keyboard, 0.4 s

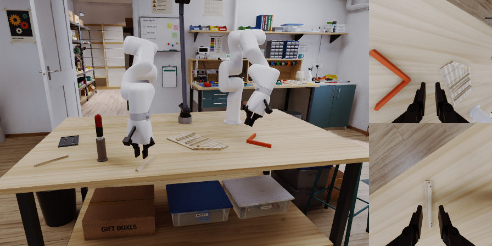R -185 415 924, 0 100 0, -93 0 37, 30. L 338 344 1155, -38 92 -14, -86 -40 -31, 18. Camera 1245, 0 30 96, 100 0 0

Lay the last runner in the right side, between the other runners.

R> a5 f24 s24 q1 j1 x8
